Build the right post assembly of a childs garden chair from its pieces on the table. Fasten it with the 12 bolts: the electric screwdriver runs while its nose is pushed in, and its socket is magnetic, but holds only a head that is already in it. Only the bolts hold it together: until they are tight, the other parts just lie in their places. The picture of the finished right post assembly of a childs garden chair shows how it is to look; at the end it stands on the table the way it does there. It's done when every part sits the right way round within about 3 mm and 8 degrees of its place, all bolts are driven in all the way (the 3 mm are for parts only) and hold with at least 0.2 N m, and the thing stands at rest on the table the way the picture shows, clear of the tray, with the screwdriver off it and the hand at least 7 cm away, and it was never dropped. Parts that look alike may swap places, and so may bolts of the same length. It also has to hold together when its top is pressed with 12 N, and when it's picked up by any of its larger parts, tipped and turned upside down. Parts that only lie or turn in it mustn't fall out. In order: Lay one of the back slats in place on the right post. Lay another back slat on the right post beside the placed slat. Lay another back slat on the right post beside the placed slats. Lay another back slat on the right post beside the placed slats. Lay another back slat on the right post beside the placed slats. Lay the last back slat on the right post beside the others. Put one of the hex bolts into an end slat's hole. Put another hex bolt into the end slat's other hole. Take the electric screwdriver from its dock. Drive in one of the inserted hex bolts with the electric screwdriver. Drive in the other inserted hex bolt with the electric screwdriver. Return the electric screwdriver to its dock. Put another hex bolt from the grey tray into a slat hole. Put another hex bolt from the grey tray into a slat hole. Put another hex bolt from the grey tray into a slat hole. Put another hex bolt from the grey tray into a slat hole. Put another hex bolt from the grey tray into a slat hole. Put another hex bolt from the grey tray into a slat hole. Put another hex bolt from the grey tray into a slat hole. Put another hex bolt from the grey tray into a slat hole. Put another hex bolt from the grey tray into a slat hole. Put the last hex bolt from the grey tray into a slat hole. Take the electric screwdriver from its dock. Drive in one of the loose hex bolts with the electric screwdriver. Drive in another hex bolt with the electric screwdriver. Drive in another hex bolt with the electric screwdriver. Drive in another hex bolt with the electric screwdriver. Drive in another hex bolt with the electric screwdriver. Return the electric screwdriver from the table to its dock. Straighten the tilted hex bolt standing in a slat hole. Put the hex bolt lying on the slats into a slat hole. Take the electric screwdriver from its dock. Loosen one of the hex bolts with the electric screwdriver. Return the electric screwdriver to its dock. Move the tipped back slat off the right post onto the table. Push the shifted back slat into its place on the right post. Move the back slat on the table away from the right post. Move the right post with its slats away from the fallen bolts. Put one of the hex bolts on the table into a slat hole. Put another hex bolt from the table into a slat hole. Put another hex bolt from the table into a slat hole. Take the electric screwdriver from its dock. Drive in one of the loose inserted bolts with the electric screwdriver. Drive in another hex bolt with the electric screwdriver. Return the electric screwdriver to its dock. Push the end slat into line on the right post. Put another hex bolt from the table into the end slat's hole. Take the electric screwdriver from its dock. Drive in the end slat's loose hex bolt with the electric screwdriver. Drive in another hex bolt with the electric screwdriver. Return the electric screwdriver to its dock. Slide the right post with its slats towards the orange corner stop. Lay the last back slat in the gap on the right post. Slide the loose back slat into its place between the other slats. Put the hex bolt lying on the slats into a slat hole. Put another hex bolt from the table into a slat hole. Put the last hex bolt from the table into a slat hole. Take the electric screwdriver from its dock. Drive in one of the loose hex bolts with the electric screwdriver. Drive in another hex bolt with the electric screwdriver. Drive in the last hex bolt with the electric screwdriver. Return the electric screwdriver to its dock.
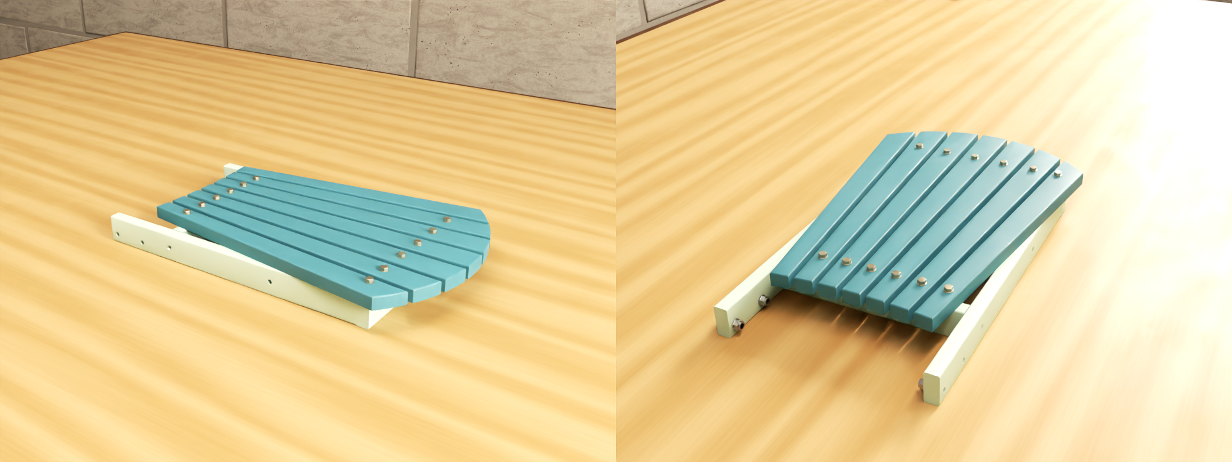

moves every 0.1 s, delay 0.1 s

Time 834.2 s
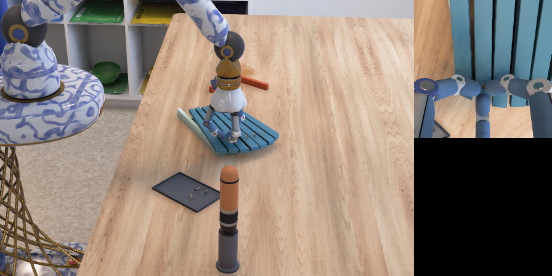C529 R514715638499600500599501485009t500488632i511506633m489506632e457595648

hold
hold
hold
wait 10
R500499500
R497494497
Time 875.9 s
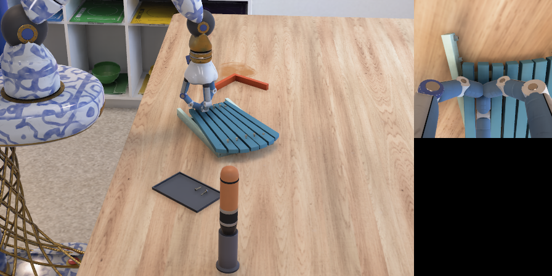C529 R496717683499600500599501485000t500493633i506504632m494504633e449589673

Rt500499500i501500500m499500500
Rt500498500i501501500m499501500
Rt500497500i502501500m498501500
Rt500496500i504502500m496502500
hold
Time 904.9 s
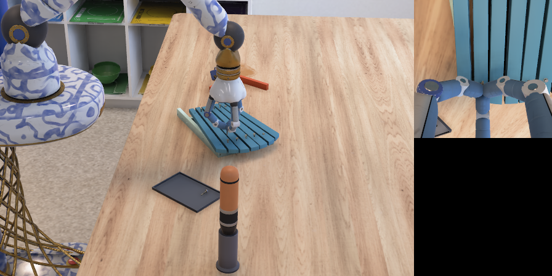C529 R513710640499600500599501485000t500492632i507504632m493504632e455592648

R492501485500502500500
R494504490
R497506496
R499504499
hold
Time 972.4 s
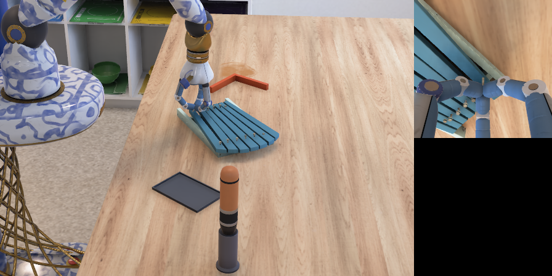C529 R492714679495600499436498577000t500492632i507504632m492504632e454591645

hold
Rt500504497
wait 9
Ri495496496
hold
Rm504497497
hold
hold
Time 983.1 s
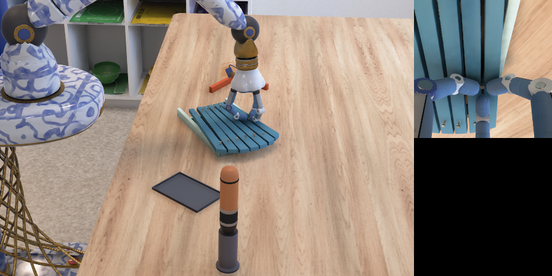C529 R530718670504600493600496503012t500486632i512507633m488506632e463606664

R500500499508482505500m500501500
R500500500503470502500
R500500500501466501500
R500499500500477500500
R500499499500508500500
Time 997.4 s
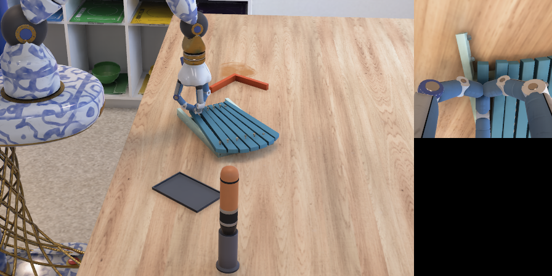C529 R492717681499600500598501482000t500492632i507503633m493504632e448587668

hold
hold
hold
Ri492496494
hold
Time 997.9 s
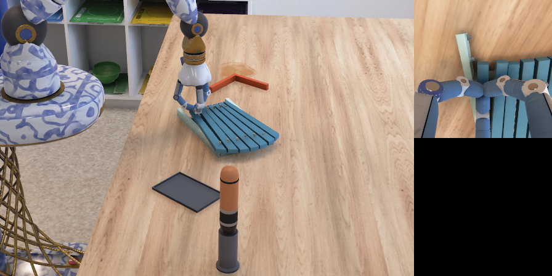C529 R492717681499600500598501482000t500492632i507503633m493504632e448587668

Rt500503498i495497496m505498497
Rt500501499i499499499m501499499
Rt500499500i501500500m499500500
Rt500498500i502501500m498501500
Rt500497500
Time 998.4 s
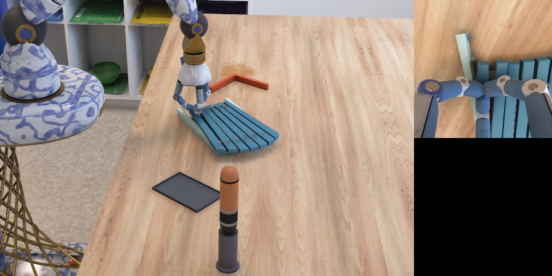C529 R492717681499600500598501482000t500492632i507503633m493504632e448587668

Rt500496500i503502500m497502500
Ri503502500
Ri502502500
R499499500
R499497500
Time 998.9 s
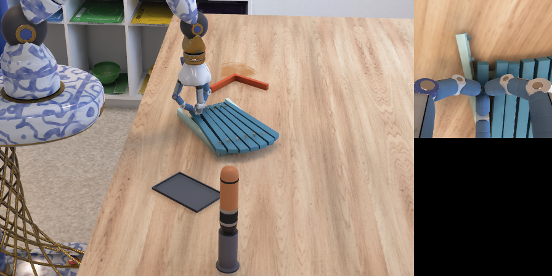C529 R492717681499600500598501482008t500488632i511506633m489506632e448587668

R500494500
R500491500
R500489500
hold
hold
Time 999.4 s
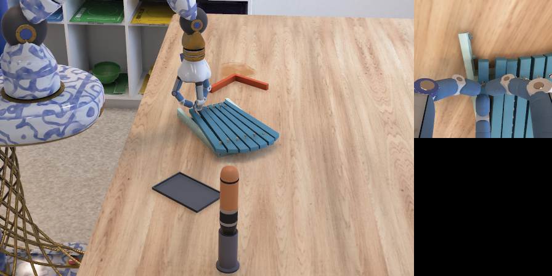C529 R492713681499600500598501482009t500488632i511506633m489506632e446584668

hold
hold
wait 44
R500498499
R500493499
R500486500
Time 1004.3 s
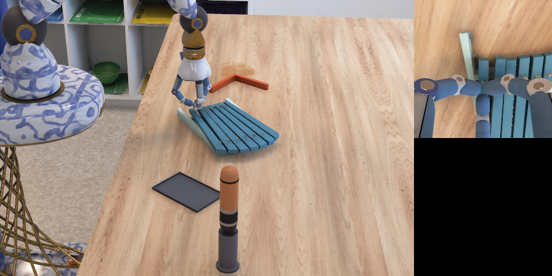C529 R492713680499600500598501482009t500488632i511506633m489506632e445584668

R500480500
R500478500
R500478500
R500480500
R500483500
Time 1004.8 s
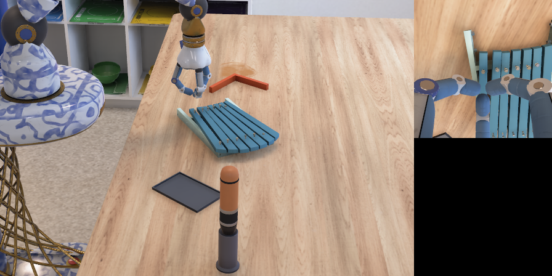C529 R492703680500600500598500482009t500488632i511506633m489506632e440579666

R500487500
R500493500
hold
hold
R500500500
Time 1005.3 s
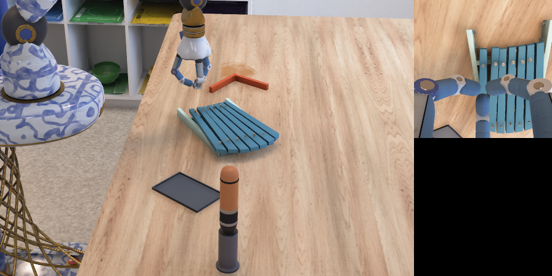C529 R492698681499600500598501482009t500488632i511506633m489506632e437577665

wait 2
Rt500497503i502501503m498502503
Rt500483511i514508511m485509512
Rt500463516i537521517m463522517
Rt500444512i547527512m453527512
Rt500453504i542525503m458524503
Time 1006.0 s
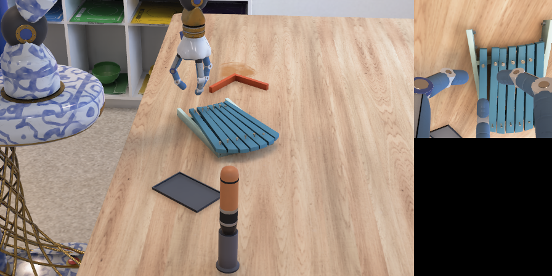C529 R492698681499600500598501482063t500461647i534519648m466520648e437577665

Rt500470498i528517497m472516497
Rt500485496i514508496
Rt500493498i506503498
Rm498501499
hold
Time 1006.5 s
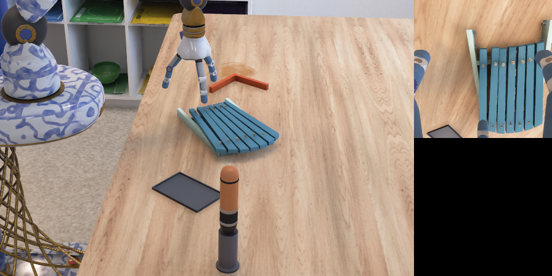C529 R492698681499600500598501482142t500418647i571541647m430541647e437577665

hold
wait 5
B503497500
B510490500
B520479500
B529470500
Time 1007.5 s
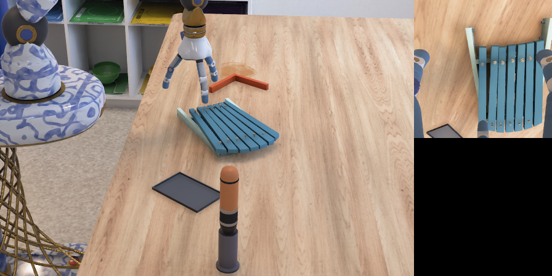C529 R493698679500600500598500482142t500418647i571541647m429541647e439577664

B535464501
B537462501
B535463501
B530469500
B522478500
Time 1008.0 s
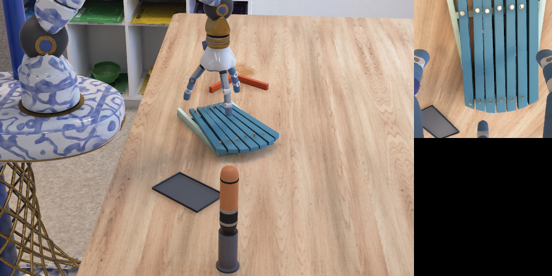C529 R511698658499600500598501482142t500418647i571541647m429541647e457577641

B511489500
hold
hold
hold
hold
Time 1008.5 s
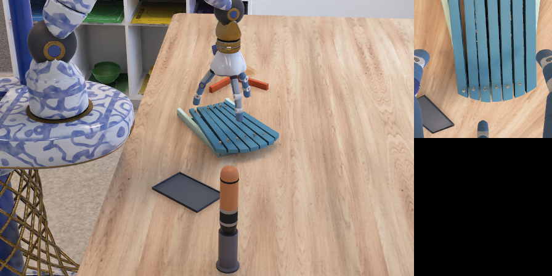C529 R514698654499600500598501482142t500418647i571541647m429541647e460577638

hold
hold
hold
hold
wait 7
Rt500501500
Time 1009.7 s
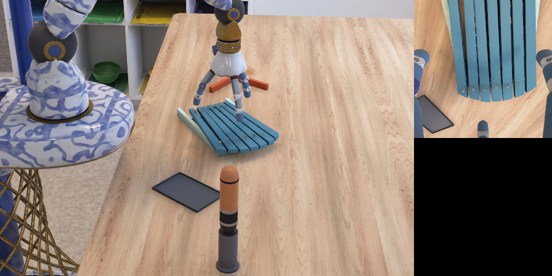C529 R514698654499600500598501482142t500418647i571541647m429541647e460577639

R500496496t500505500i496498500m504498500
R499489490t500506500i495497500m505497500
R498482482500499500500t500510500i492495500m508495500
R498476476t500504501i497498501m503498501
R498471472500499500500t500509502i488493503m512493503
R497467468500499500500t500517502i476486503m524486503
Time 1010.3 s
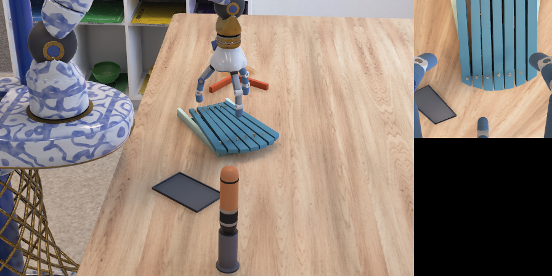C529 R514691647500600500599500483130t500427647i563536647m437536647e455573634

R497465465t500517502i476487502m524486502
R497463463500499501500t500521500i473485498m527485498
R498463463499498501500t500514498i485491496m515492496
R498463463t500528492i474485488m526485488
R498466462500499500500t500499497i510506498m490506498
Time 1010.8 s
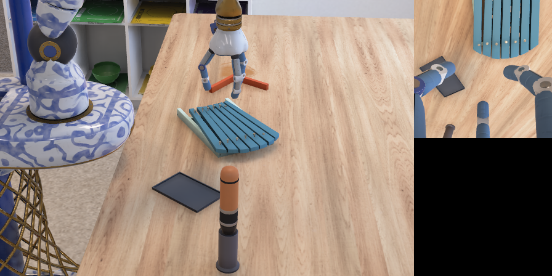C529 R514671627500600500599500486059t500455648i530517647m471517647e442566625

R497471459500499500500t500492500m484509501
R497479454
R497487451499499501500
R496493450500498501500
R496498449
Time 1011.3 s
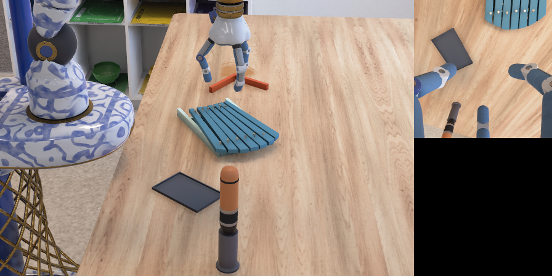C529 R513659604500600500599500488079t500452647i541524646m459524646e440565620

R496500448499499500500
R497500447499499500500
R496500448
R496500448499499500500
R496500448499498500500
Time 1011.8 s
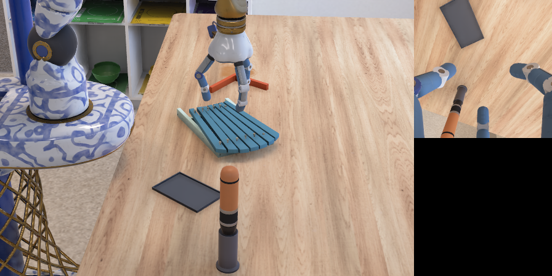C529 R513659580499600501599501490079t500452647i541524646m459524646e445568613

R496500449
R496501449
R496501450499499500500
R496502453
R496503456
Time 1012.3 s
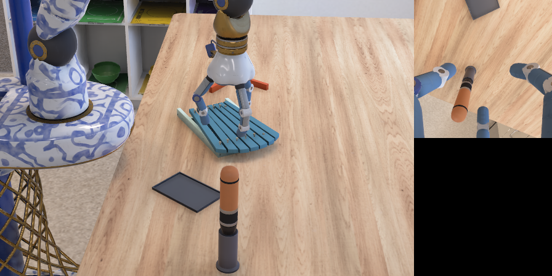C529 R512659553499600501600501492079t500452647i541524646m459524646e452574602

R497503461
R498502465
R498501470
R498502474
R498502478
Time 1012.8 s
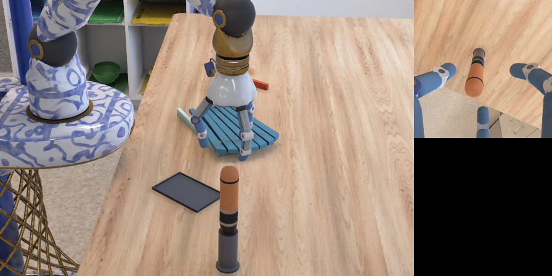C529 R512660532499600501600501493079t500452647i541524646m459524646e457583589

R499501482
R499500488
hold
R500500499
hold
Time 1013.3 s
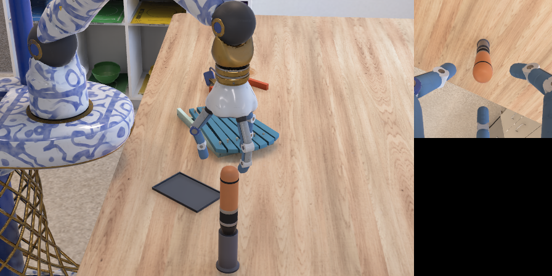C529 R512661525499600500600501493079t500452647i541524646m459524646e458586585

hold
hold
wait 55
R500505499503500499500
R499513497508500497500
R499522496509500497500
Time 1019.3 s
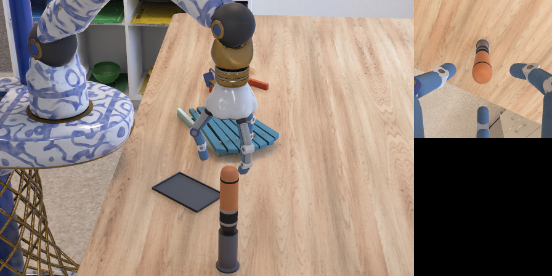C529 R512662525500600503600501493079t500452647i541524646m459524646e459587585

R500528498t500501500m501500500
R501531501t500505500i496497500m504497500
R500531500t500506500i495497500m505497500
R500528499i491495500m505497500
R500526500t500505500i496498500m504498500
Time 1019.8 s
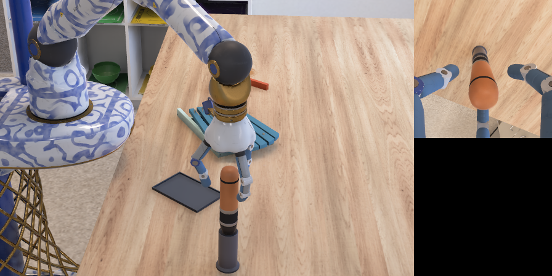C529 R512678524501600510600499493069t500457647i536521646m463521647e461593579

R500522501t500506500i496498500m504498500
R500518501t500501500i499499500m501500500
R500515501t500507498i490494498m509495498
R500513500t500514496i482489495m518490495
R500508500t500516495i480488493m520488493
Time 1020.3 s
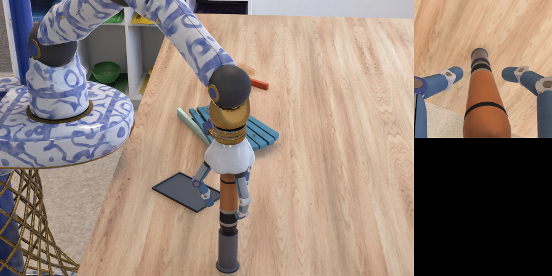C529 R512688525501600509600499493053t500465646i529517646m469518646e462596577

Rt500495502i507504502m495503502
Ri514508504
Rt500489503i516509504m486508504
Rt500496500i506504501m494503501
Rt500499500i501501500m499501500
